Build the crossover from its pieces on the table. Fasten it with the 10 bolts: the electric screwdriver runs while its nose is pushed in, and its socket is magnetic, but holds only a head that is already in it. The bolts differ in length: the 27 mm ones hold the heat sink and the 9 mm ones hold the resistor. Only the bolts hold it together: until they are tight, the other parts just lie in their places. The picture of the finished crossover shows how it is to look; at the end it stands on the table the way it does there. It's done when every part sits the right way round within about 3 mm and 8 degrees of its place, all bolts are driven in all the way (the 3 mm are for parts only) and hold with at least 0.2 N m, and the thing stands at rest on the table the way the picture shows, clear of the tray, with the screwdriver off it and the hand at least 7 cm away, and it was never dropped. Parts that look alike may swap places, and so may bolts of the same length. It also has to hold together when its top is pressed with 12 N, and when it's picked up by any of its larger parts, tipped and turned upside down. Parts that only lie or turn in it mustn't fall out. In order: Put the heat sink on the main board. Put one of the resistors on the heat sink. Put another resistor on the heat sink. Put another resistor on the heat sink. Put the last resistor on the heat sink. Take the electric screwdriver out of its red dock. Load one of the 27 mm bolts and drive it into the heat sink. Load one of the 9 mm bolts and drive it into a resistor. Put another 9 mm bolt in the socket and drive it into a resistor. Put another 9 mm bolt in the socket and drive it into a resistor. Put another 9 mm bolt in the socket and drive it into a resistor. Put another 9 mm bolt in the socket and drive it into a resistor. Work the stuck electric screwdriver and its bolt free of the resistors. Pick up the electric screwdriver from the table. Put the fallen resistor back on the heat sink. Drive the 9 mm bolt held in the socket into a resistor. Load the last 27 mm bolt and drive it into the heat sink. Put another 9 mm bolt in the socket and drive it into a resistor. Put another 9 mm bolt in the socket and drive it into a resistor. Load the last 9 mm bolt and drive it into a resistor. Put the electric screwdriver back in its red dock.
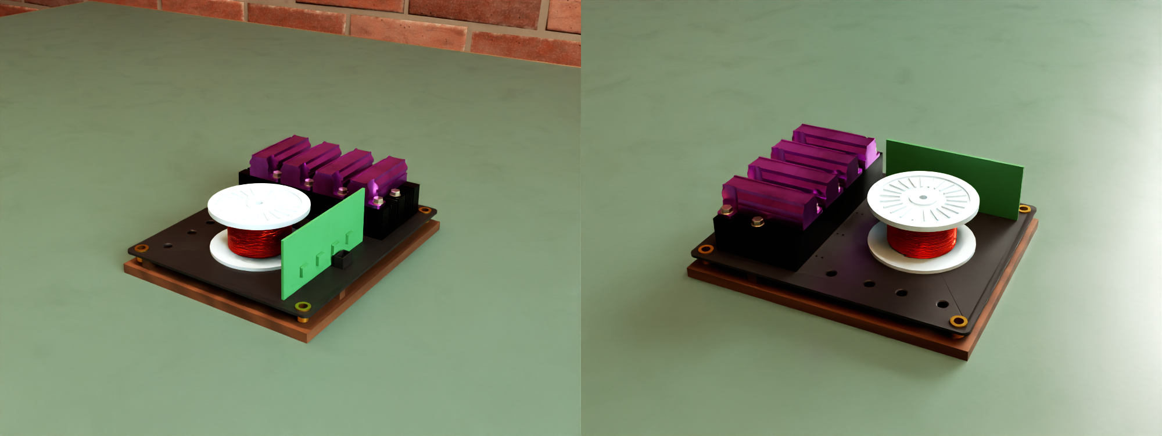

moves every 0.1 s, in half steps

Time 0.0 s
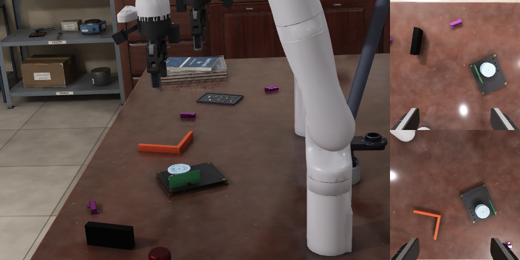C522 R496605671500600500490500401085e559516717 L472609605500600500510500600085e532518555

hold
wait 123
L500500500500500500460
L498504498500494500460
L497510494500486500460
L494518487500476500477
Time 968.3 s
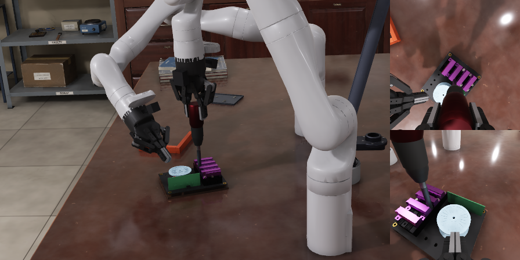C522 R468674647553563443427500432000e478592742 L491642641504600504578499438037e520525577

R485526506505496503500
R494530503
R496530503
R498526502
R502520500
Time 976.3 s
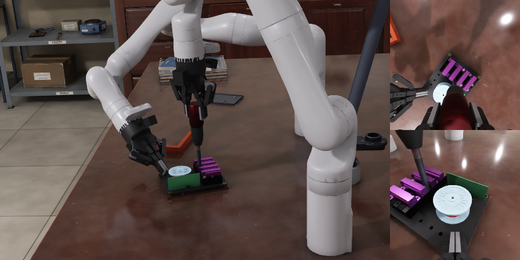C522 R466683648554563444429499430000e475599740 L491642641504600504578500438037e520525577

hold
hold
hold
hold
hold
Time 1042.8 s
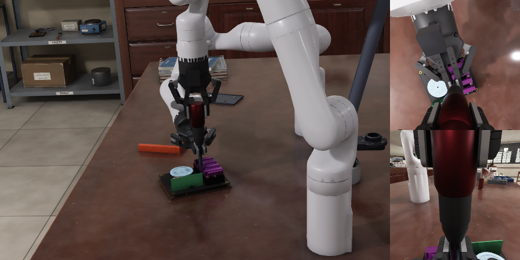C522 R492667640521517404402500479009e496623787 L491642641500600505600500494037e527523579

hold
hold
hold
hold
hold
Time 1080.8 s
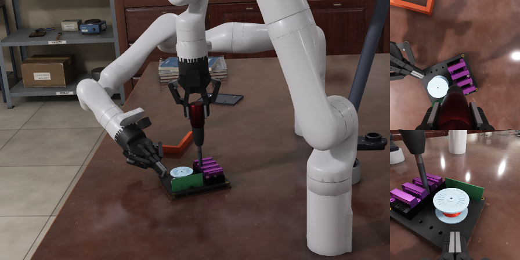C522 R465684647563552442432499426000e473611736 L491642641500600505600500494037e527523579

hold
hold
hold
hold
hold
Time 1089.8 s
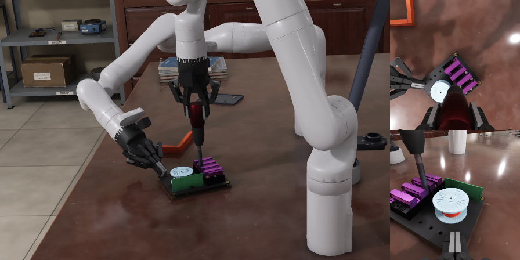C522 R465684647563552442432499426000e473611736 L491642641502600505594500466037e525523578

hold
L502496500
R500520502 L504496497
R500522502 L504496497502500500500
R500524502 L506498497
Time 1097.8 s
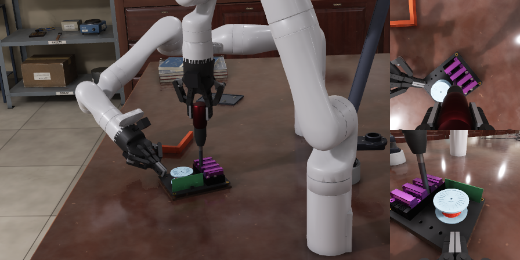C522 R465684647564550441433499426000e473613735 L493642640497600508594506467037e529521576

hold
hold
hold
hold
hold
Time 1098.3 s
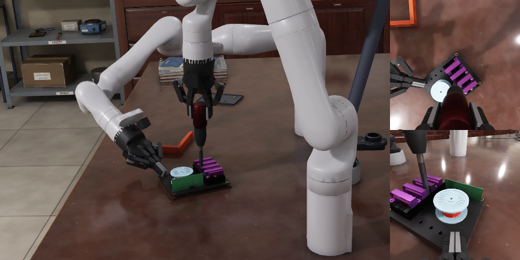C522 R465684647564550441433499426000e473613735 L493642640497600508594506467037e529521576

hold
R495548509 L523502490
L525502490498502500500
R496550511
R494550513 L527502490
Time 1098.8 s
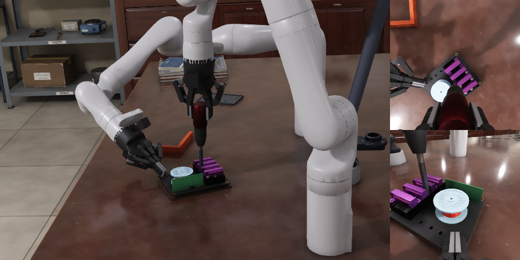C522 R465684647564550441433498426000e473613735 L493642640497600508594506467037e530521575

R492552513 L529502490
R492554515 L531502489498502500500
hold
hold
hold
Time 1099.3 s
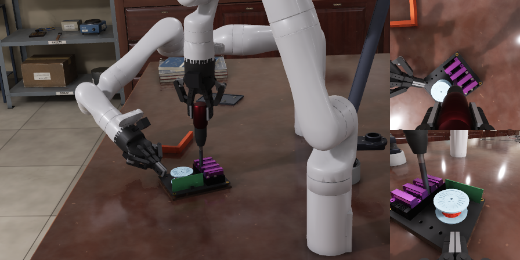C522 R465684647564549441433498426000e473614735 L493642640496600509594507467037e530521575

hold
hold
hold
hold
hold
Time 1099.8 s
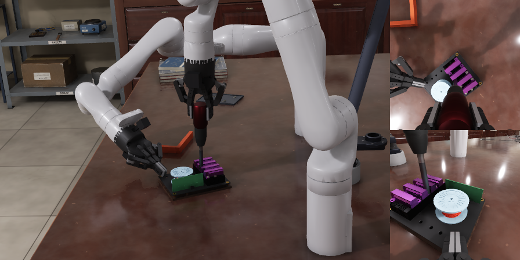C522 R465684647564549441433498426000e473614735 L493642640496600509594507467037e530521575

hold
hold
hold
hold
hold
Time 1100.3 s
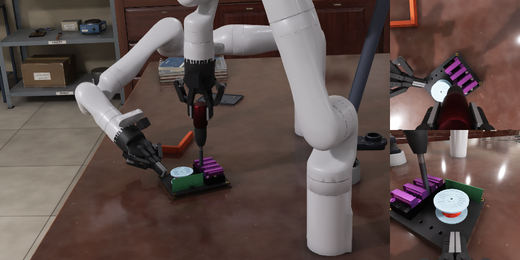C522 R465684647564549441433498426000e473614735 L493642640496600509594507467037e530521575

hold
hold
hold
hold
hold
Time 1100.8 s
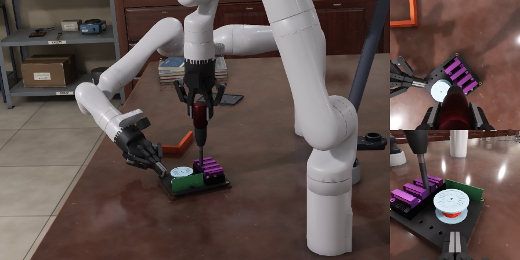C522 R465684647564549441433498426000e473614735 L494642639496600509594507467037e530521575

hold
hold
hold
hold
hold
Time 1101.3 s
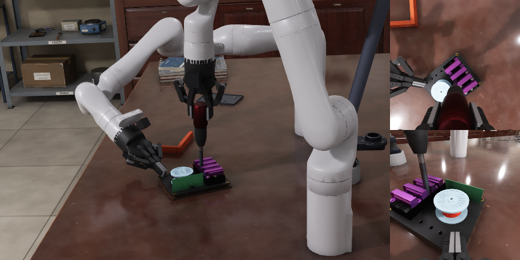C522 R465684647564549441433498426000e473614735 L494642639496600509594507467037e530521575

hold
hold
hold
hold
hold
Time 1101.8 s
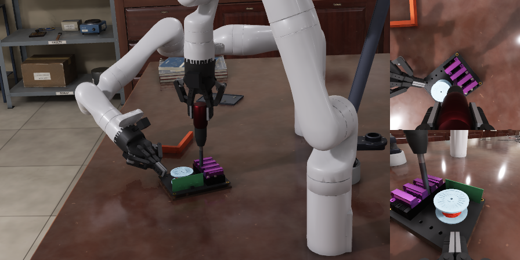C522 R465684647564549441433498426000e473614735 L494642639496600509594507467037e530521575

hold
hold
hold
hold
hold
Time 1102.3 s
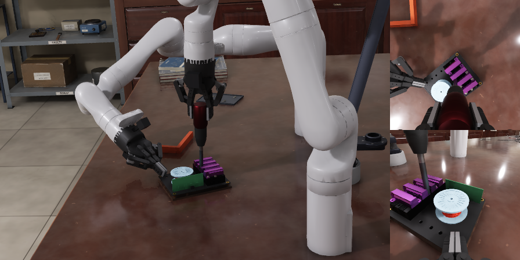C522 R465684647564549441433498426000e473614735 L494642639496600509594507467037e530521575

hold
hold
hold
hold
hold
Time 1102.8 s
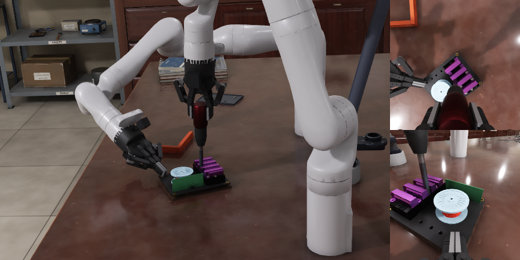C522 R465684647564549441433498426000e473614735 L494642639496600509594507467037e530521575

hold
hold
hold
hold
hold
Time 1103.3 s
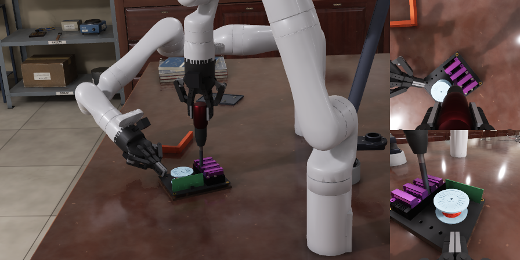C522 R465684647564549441433498426000e473614735 L494642639496600509594507467037e530521575

hold
hold
hold
hold
hold
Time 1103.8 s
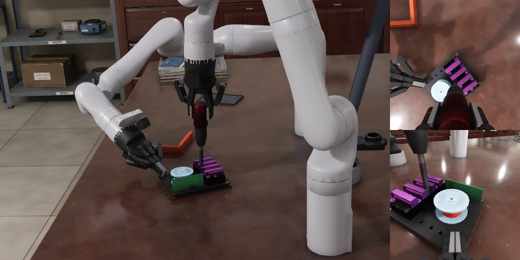C522 R465684647564549441433498426000e473614735 L494642639496600509594507467037e530521575

hold
hold
hold
hold
hold
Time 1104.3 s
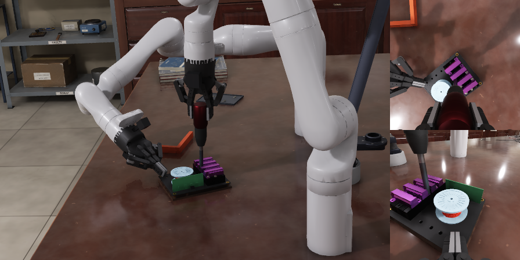C522 R465684647564549441433498426000e473614735 L494642639496600509594507467037e530521575

hold
hold
hold
hold
hold
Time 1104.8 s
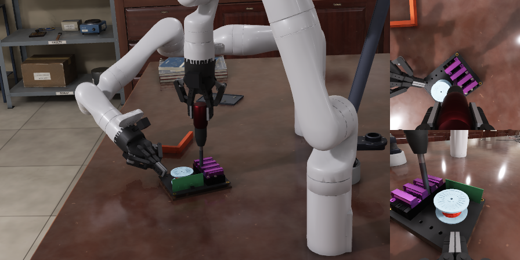C522 R465684647564549441433498426000e473614735 L494642639496600509594507467037e530521575

hold
hold
hold
R490554516 L531504489498502500500
hold
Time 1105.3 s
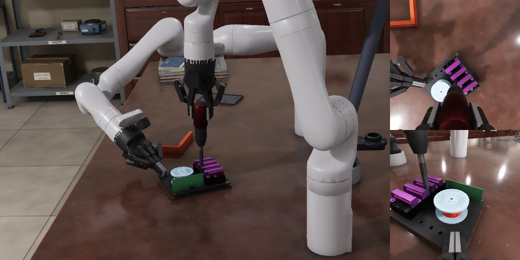C522 R465684647565549441433498426000e473614735 L494642639496600509594507467037e530521575

R489556518 L533504489
L533504489498502502500
L535506489
R487558518
hold
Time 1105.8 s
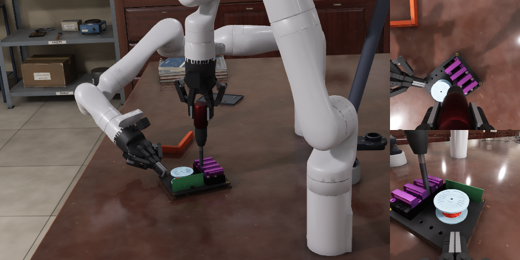C522 R465684647565548441433498425000e473615735 L494642639495599509594507467037e531521575

hold
hold
hold
L533506489
hold
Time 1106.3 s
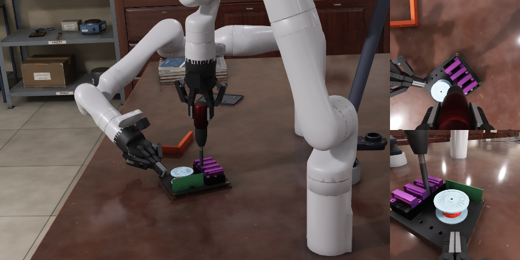C522 R465684647565548441433498425000e473615735 L494642639495599509594508467037e531521575

hold
hold
hold
hold
hold
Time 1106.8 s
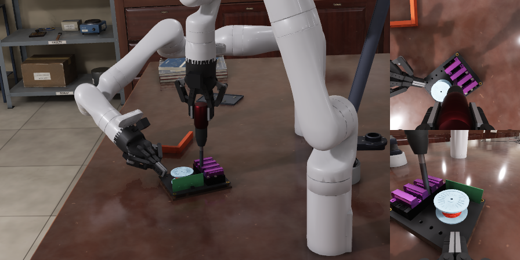C522 R465684647565548441433498425000e473615735 L494642639495599509594508467037e531520574

hold
hold
hold
hold
hold
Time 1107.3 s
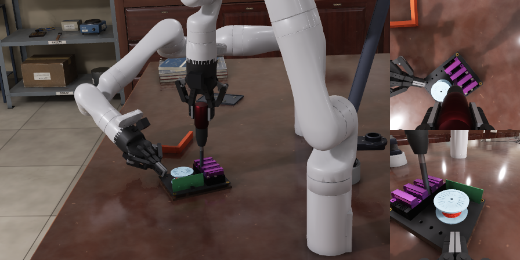C522 R465684647565548441433498425000e473615735 L494642639494599510594509467037e532520574

hold
hold
hold
hold
hold
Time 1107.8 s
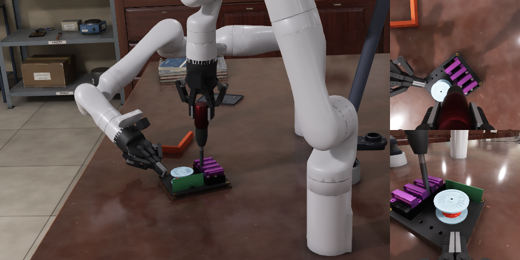C522 R465684647565548441433498425000e473615735 L494642639494599510594509467037e532520574

hold
hold
hold
hold
hold
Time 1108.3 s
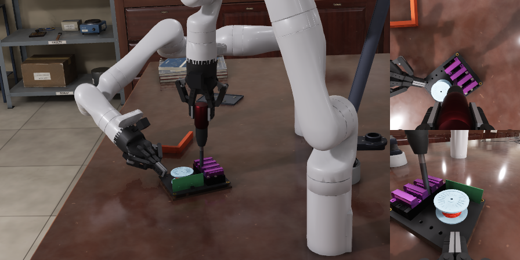C522 R465684647565548441433498425000e473615735 L494642639494599510594509467037e532520574

hold
hold
hold
hold
hold
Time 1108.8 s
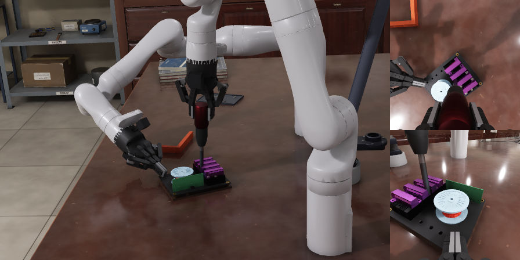C522 R465684647565548441433498425000e473615735 L494642639494599510594509467037e532520574

hold
hold
R487558520 L533506491
R485558522 L535506489498502500500
L535506489498502502500
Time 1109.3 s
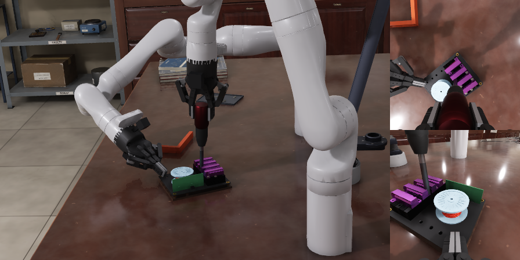C522 R465684647565548441434498425000e473615735 L494642639494599510594509468037e532520574

L537506488
R484560525 L538506486498504502500
hold
L539506488
hold
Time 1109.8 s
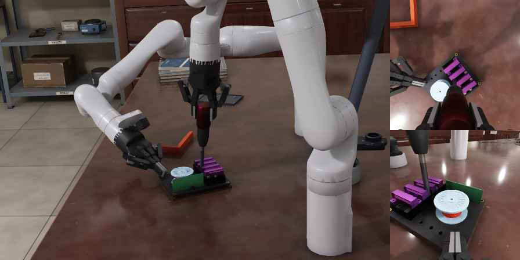C522 R465684647565547441433498425000e473616735 L496642638491599511594512467037e534519573

hold
hold
L526506488497502496500
hold
hold
